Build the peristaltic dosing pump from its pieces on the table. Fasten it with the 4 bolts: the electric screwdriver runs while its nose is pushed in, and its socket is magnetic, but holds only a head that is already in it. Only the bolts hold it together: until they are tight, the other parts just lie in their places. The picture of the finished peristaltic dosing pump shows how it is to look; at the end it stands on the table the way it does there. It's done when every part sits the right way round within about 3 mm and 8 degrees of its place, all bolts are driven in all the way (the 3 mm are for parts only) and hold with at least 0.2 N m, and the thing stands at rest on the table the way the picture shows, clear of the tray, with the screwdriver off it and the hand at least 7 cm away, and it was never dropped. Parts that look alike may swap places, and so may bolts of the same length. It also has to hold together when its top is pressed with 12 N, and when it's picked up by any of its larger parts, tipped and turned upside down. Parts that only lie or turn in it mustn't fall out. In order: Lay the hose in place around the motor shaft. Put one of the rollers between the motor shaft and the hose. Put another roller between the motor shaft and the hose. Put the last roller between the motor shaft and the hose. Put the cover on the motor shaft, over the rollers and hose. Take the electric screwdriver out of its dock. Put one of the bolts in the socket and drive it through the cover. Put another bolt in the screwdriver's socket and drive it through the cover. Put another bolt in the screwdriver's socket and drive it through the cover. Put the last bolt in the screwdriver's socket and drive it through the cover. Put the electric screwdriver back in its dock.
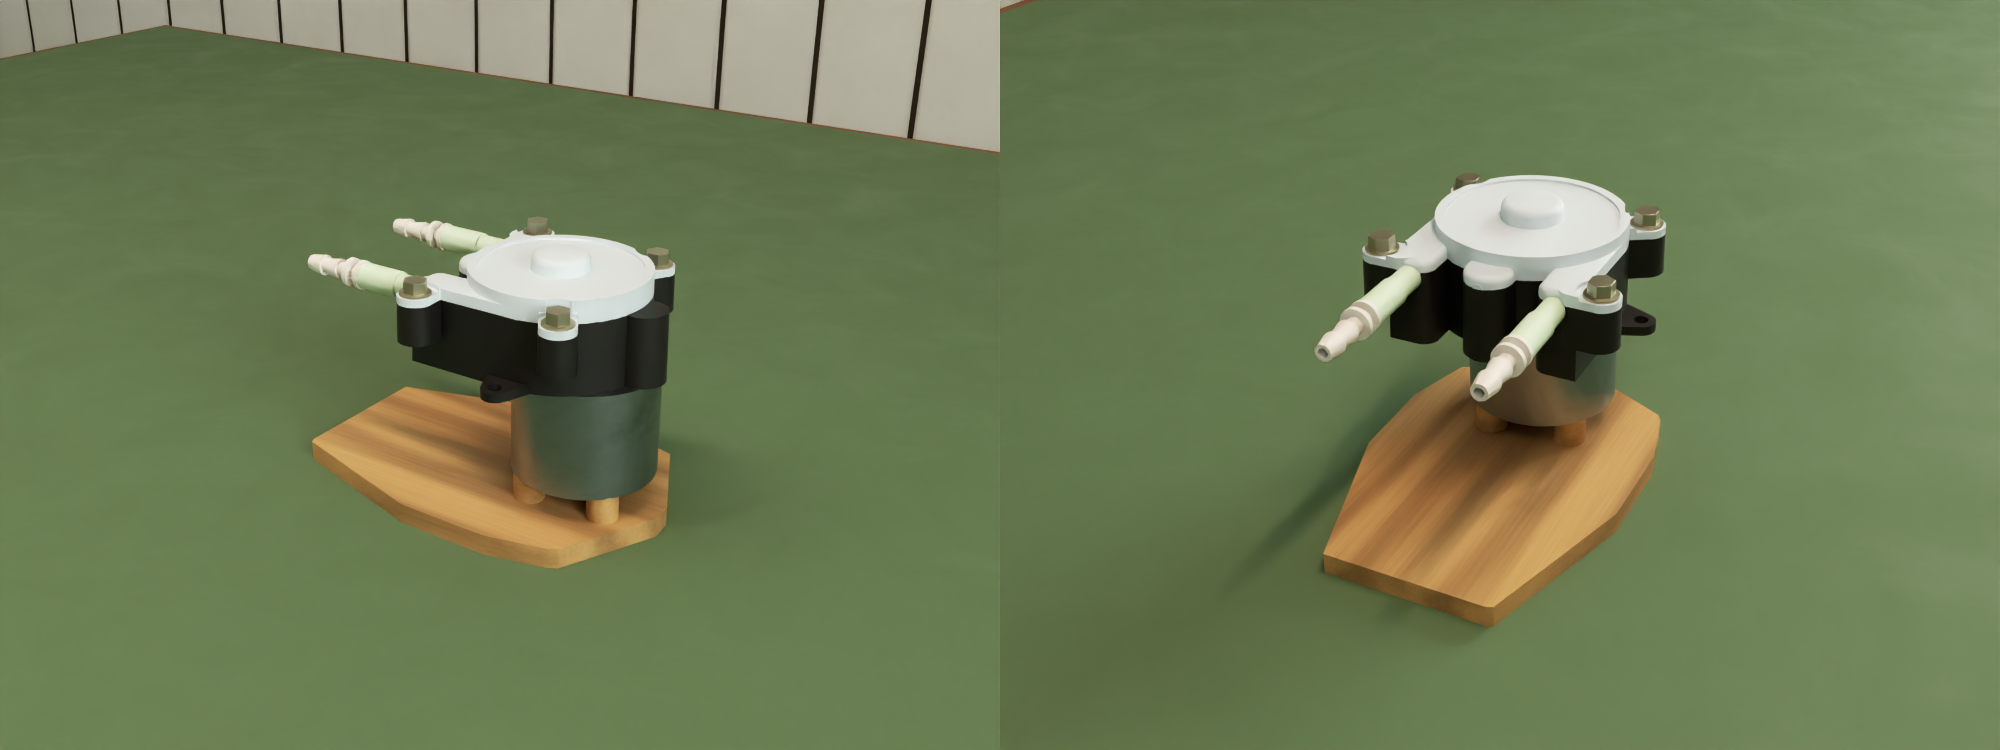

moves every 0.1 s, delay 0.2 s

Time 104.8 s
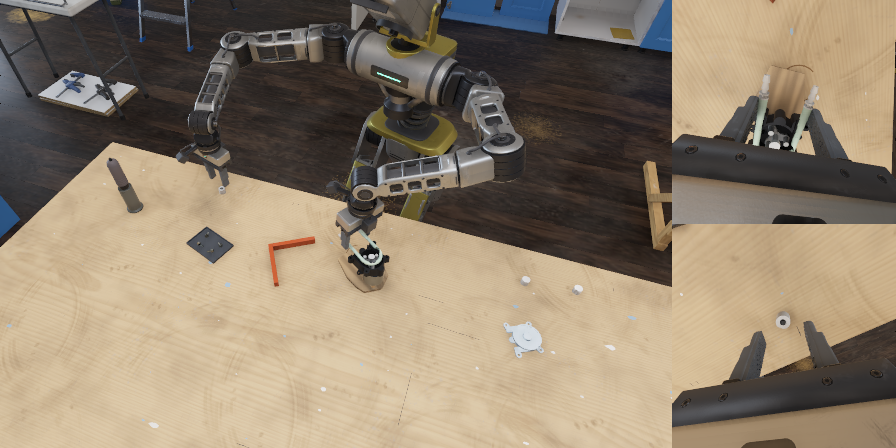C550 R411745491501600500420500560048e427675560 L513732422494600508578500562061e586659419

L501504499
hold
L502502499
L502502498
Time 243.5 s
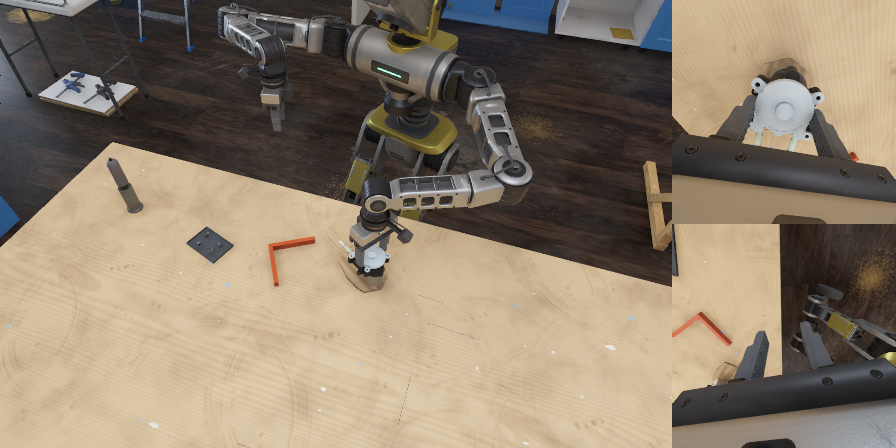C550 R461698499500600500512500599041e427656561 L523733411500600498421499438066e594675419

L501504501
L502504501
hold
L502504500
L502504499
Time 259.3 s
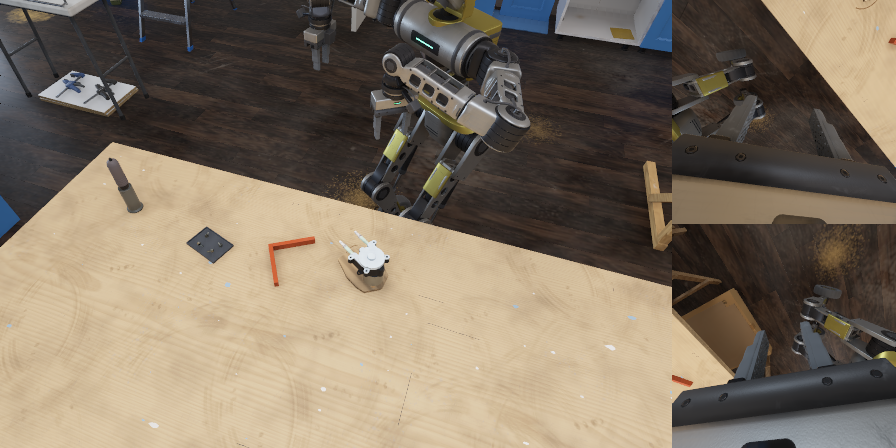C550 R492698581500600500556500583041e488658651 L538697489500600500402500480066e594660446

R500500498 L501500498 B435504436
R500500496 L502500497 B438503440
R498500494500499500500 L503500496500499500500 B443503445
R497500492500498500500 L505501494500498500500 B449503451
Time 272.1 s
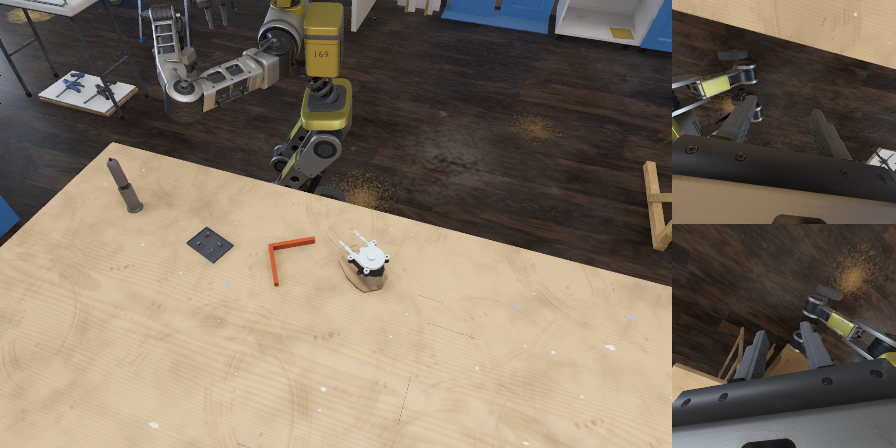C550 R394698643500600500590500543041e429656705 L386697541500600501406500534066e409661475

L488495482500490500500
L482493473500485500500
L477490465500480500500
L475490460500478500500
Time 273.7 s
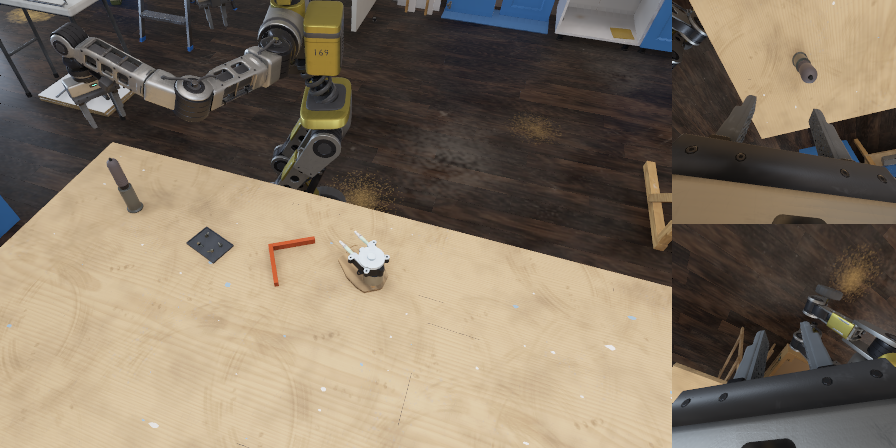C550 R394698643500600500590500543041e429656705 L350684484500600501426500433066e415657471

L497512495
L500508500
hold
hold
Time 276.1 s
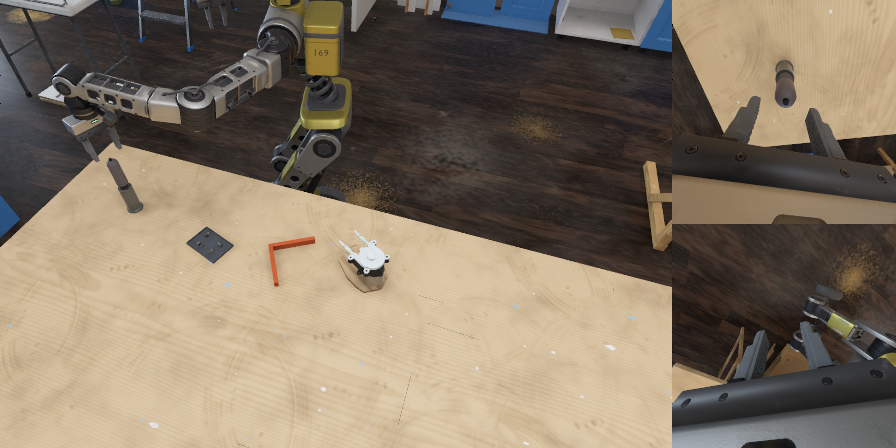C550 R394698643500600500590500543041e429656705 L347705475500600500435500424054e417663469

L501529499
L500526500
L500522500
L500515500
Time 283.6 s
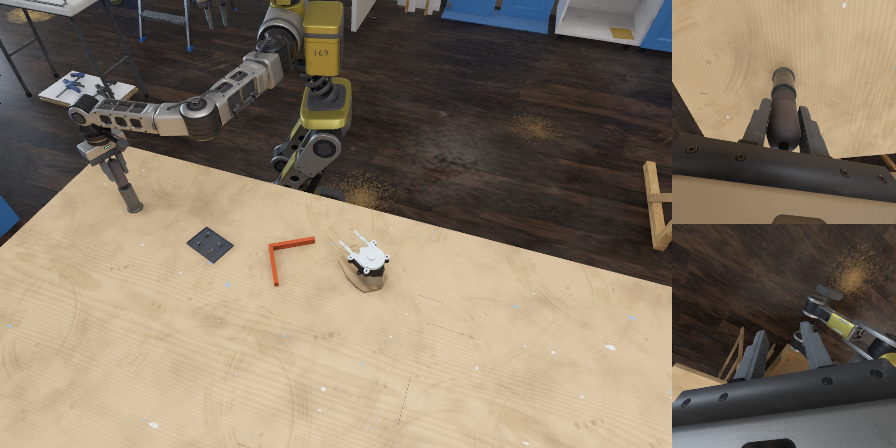C550 R394698643500600500590500543041e429656705 L347722475500600500435499424032e419669468

L500463501
L501460501
L502461502
L506465507
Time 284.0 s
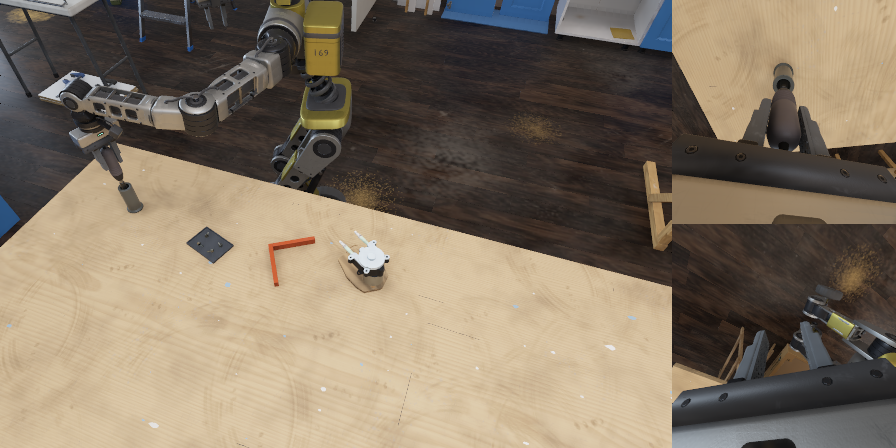C550 R394698643500600500590500543041e429656705 L346709475499600500435499424032e418665468

L510470514
L515479524
L519487534e508495496
L523493541
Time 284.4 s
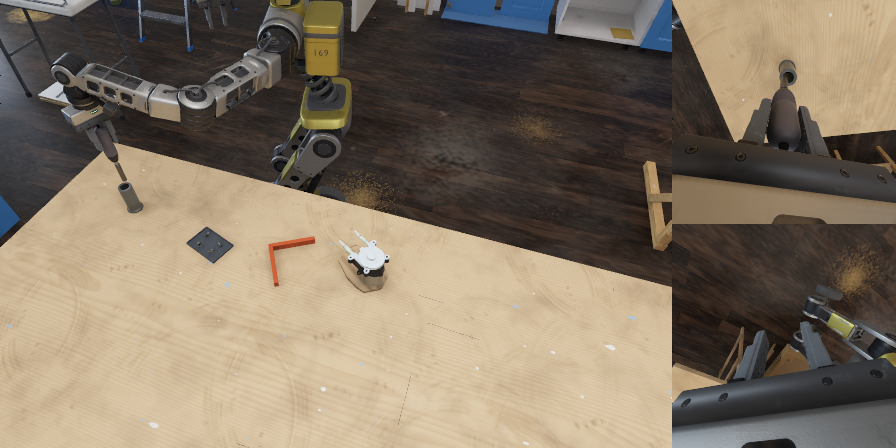C550 R394698643500600500590500543041e429656705 L349696478499600500435499424032e418662469

L526495544
L527495545
L526496545
L527497546
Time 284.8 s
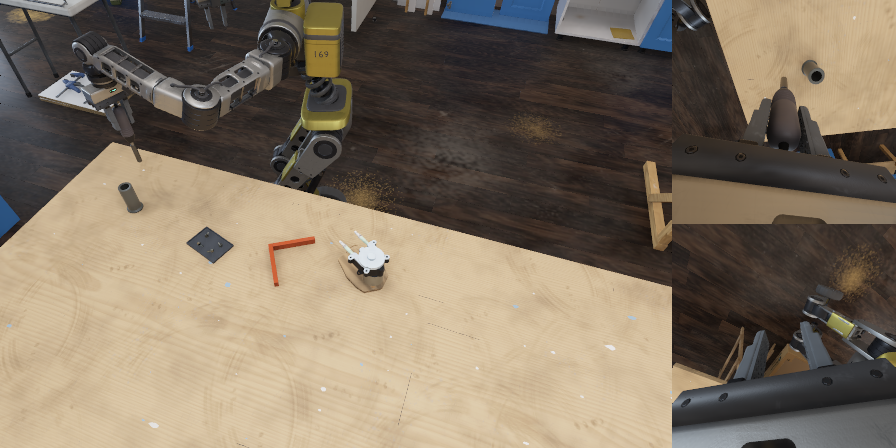C550 R394698643500600500590500543041e429656705 L360692496499600499435499424032e421661467

L528499548
L528499548
L527498548
L526498546
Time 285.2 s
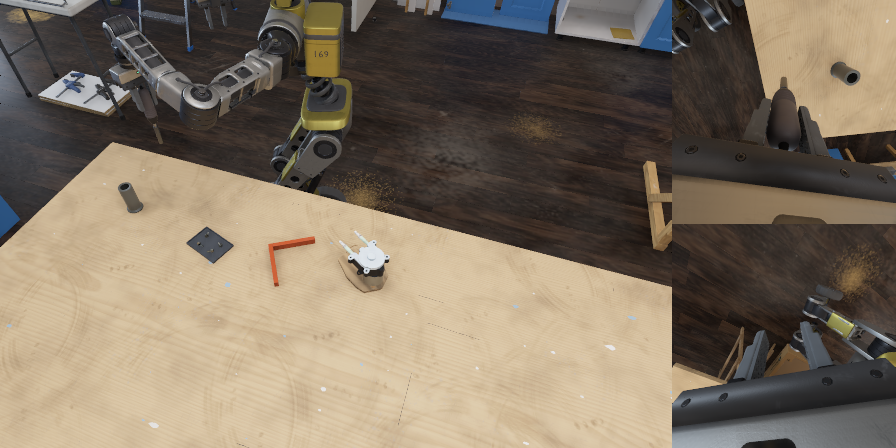C550 R394698643500600500590500543041e429656705 L370691513499600499435499424032e420661467

L525498543
L521498536e485491512
L516497528
L510497518
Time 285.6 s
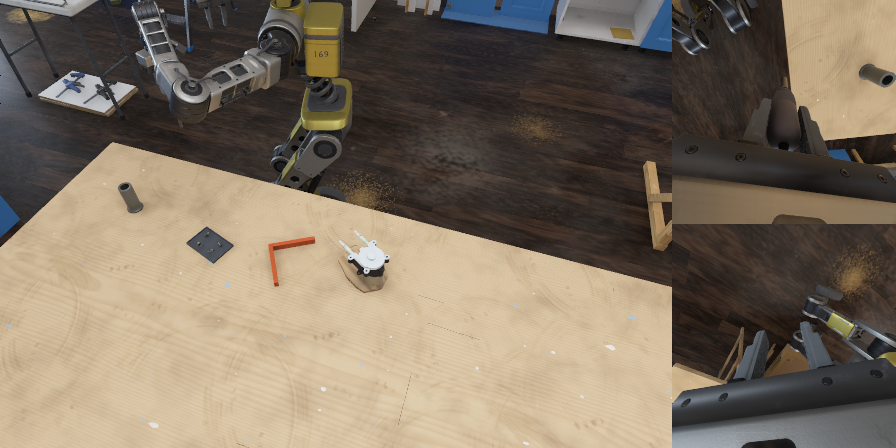C550 R394698643500600500590500543041e429656705 L381690532499600499435499424032e413659472

L505498510
L502499504
hold
hold
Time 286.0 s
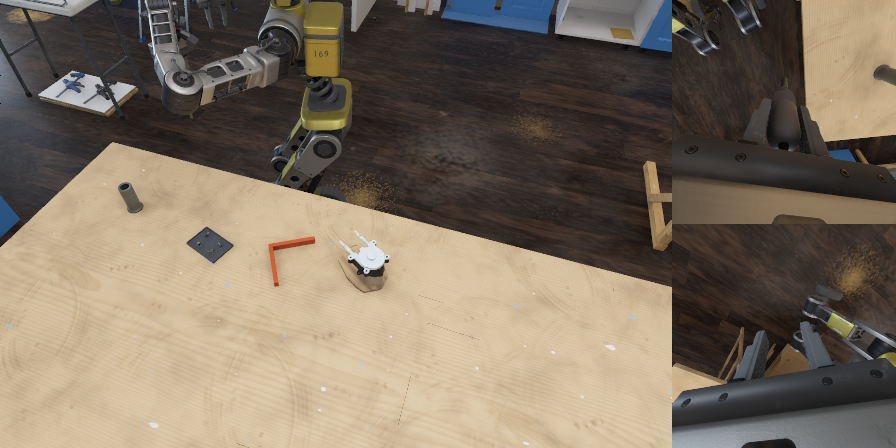C550 R394698643500600500590500543041e429656705 L386689541500600500435500424032e409656476

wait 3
B499500501
R499500499 L501499498500499500500 B493500506
R497500495500498500500 L503499495500498500500 B483500516
R496499490500497500500 L507498490500497501500 B471499528
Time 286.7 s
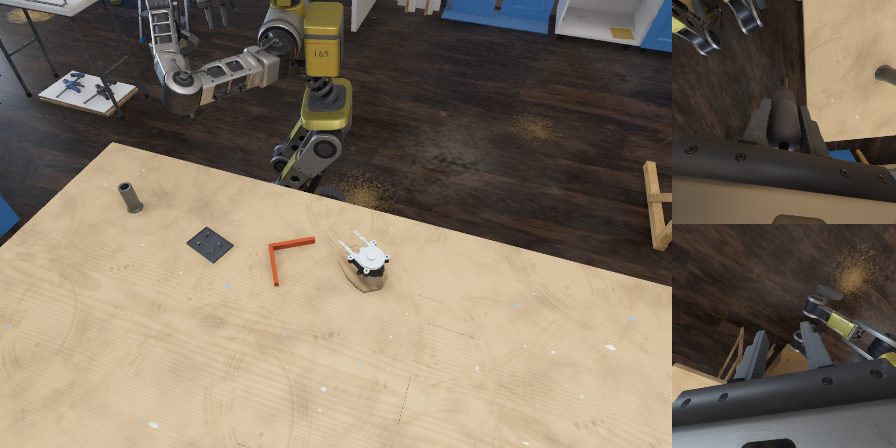C550 R394698643500600500590500543041e429656705 L387689541500600500435500424032e409656476

R494499486500496500500 L509498486501496501500 B459499539
R493499485500495501500 L510499485501495500500 B450498548
R494500485500495501500 L510499486500496500500 B443497554
R496500487500496500500 L509499489499496500500 B438496559
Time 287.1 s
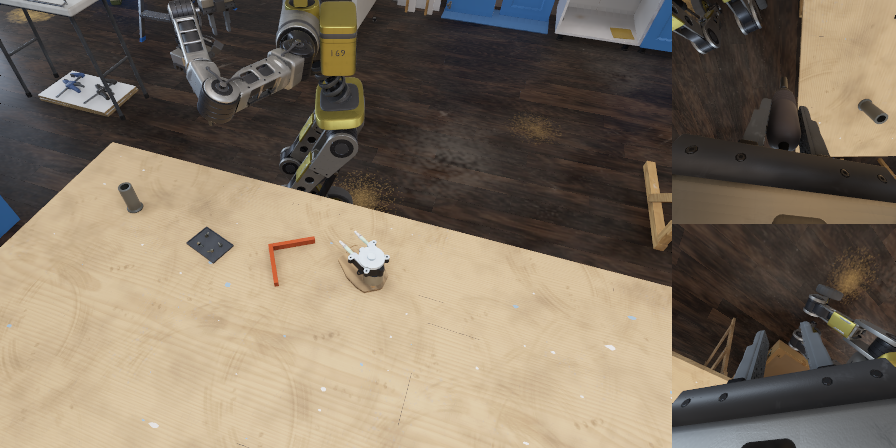C550 R400698631501600500583499555041e427656698 L407689528499600500447500415032e432657468

R497500490500497500500 L507498492500497500500 B434496563
R499499492 L506498494500498500500 B433496564
R499499495 L504499496 B435496563
R499500500 B438497560
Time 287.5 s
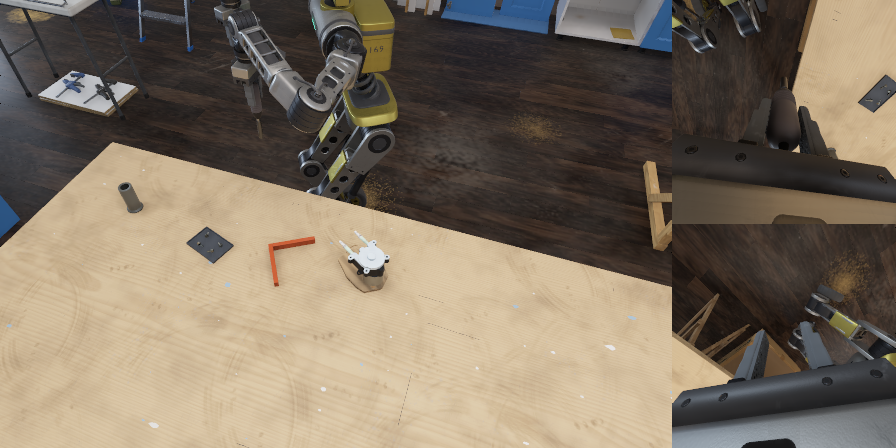C550 R420698611500600500568499573041e431655683 L450689513499600500468500405032e486658460

R499501504 L497499502 B444497554
R500500507500501500500 L494499505500502500500 B451498547
R499500511500502500500 L490500507500503500500 B460498539
R499501513500503500500e506498514 L488500508500503499500 B470499529
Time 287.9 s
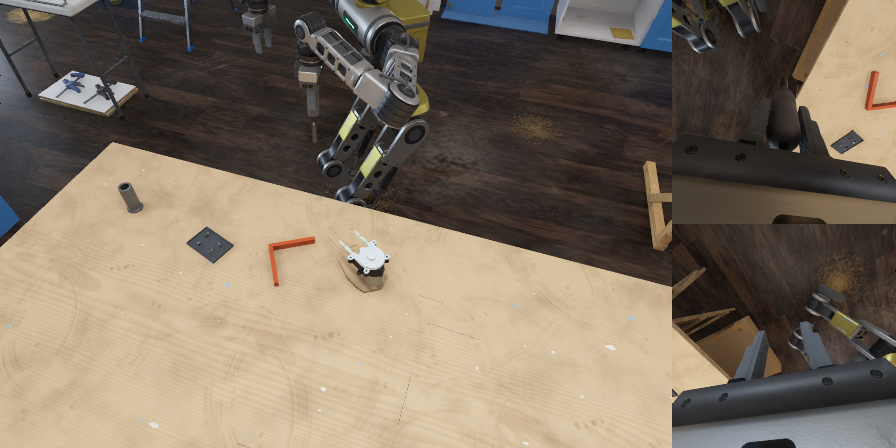C550 R442698602500600500555500584041e440655673 L489689510499600500485500401032e536658464

R500501515500504500500 L487499508500504499500 B482500518
R499501517500505500500 L485499509500505500500 B494500508
R499501515500505499500 L486501508500504500500 B502500507
B507500515
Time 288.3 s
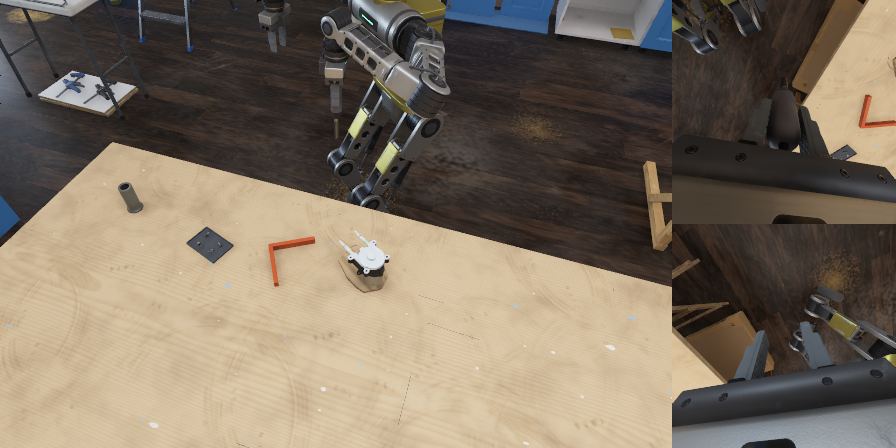C550 R452697605499600500553500585041e448655675 L501689514500600500487500401032e554657471

R500500497500499500500 L502499498500499500500 B510500528
R500500487500496500500 L511499493501497501500 B513501540
R500500483500495500500 L514499492500495501500 B516501551
R501500483500495500500 L515499493500495500500 B520501559
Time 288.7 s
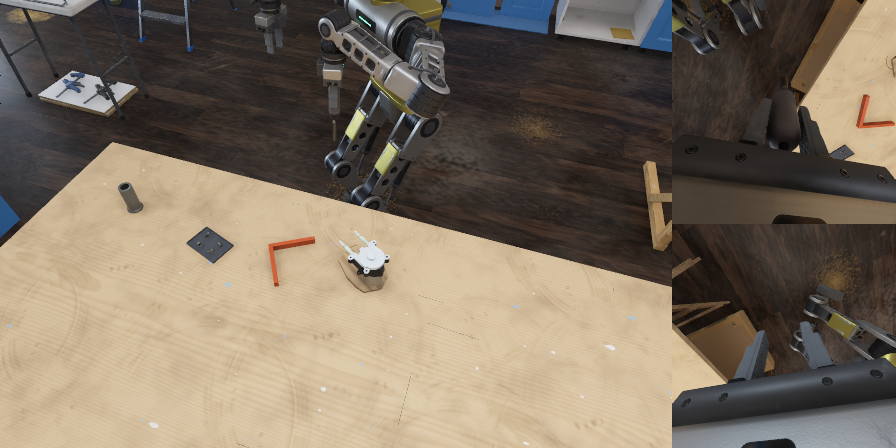C550 R449698599500600500549500587041e444656673 L501689511500600500491500400032e554656470

R501500485500495500500 L514499495500496499500 B522501566
R501500488500496500500 L512500496500496499500 B524502572
R503500490500497500500 L510500497500497500500 B526502576
R503500492500498500500 L509499498500498500500 B527502578
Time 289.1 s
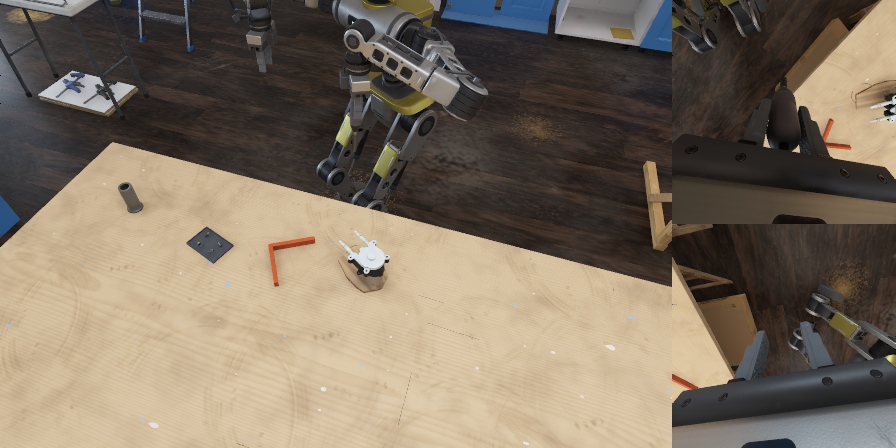C550 R444698566500600500522500597041e420655633 L519689496500600500519500402032e583658470

R501500494 L506499500500498500500 B527502579
R501500497500499501500 B526502579
R501500500 B526502576
R499500502500500500500 L498499500500501500500 B524502572
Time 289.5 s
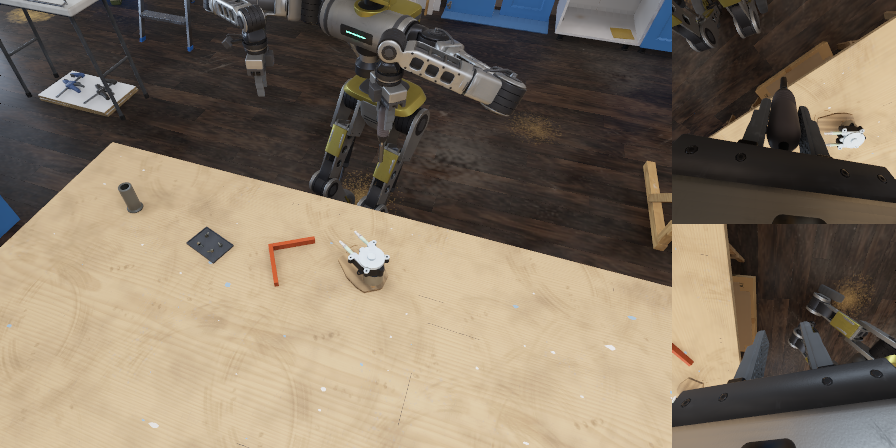C550 R446698537500600500500500600041e409655602 L535689486500600500542500409032e600658474

R497500504500502500500 L495499499 B522501565
R496499507500502500500 L493499499500502500500 B520501558
R494499509499503500500 L490499499500503500500 B517501549
R492500509500504500500 L488499497500504500500 B513501539
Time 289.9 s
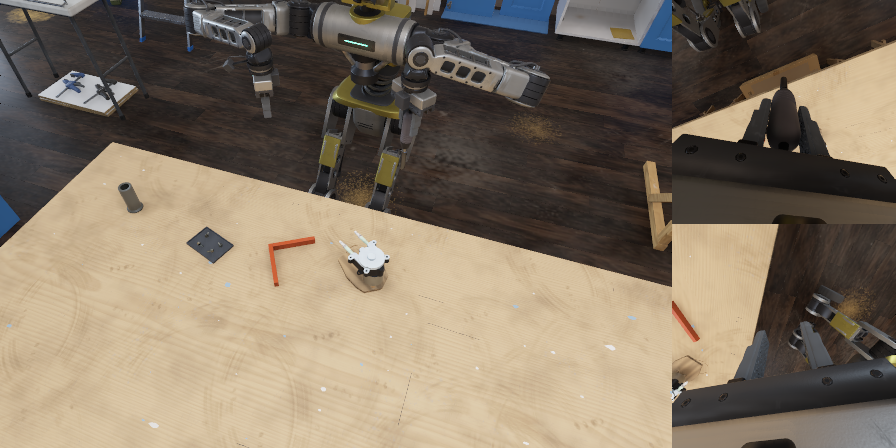C550 R452698512500600501480499598041e403655567 L549689480500600500559500419032e616658482

R491500511500504500500 L487499497500504500500 B509500528
R489500513500504500500 L485499497500505500500 B506500517
R488500513500505500500 L483499496500505500500
R489500512500505500500 L484499496500505500500
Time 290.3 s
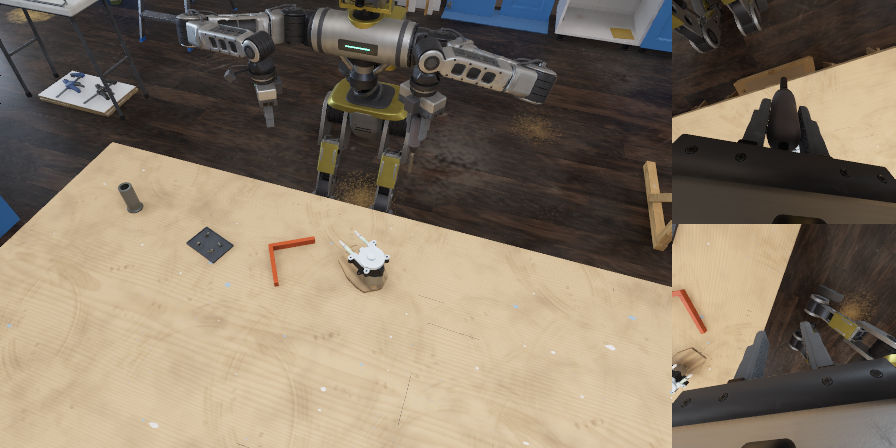C550 R453698503500600500475500597041e401655551 L552689476500600500563500422032e621657484

R492500510500504500500 L488499497
R496500506 L493499499499502500500
R498500502500501500500 L497500499
hold
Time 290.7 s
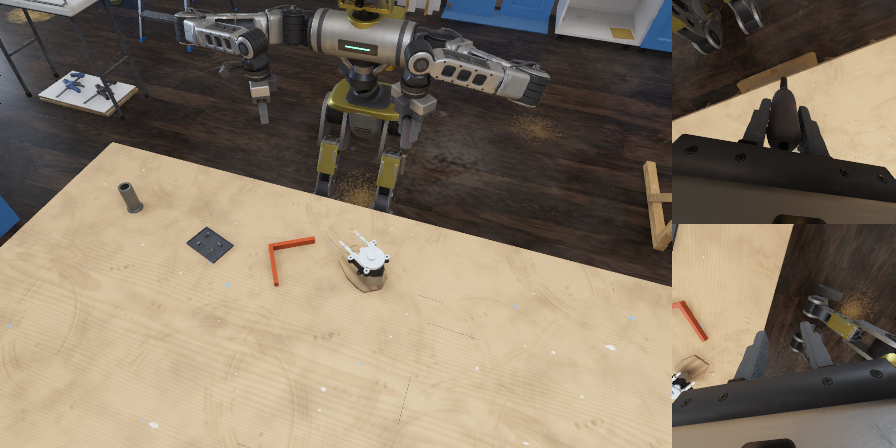C550 R449698508500600500481500598041e398656556 L547689474500600499558500419032e615657480

hold
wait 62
B501500500
B510500500
B525500500
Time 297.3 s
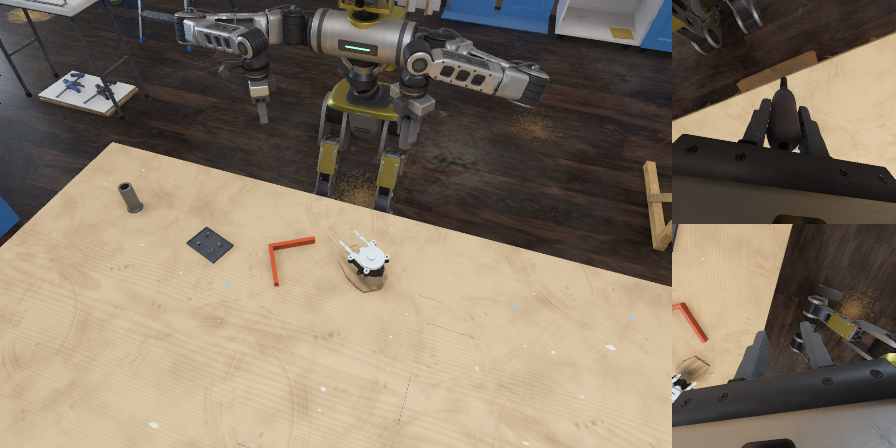C550 R449698508500600500481500598041e398657556 L546689474500600499558499418032e615657480

B539500500
B546500500
B544500501
B533500501
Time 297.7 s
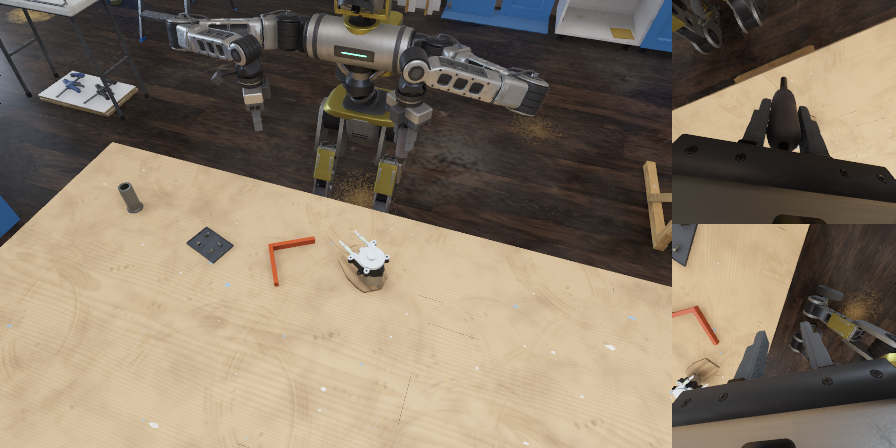C550 R445698496500600500481500598041e395657548 L543689463500600499558499418032e612657471

B516500500
hold
hold
hold
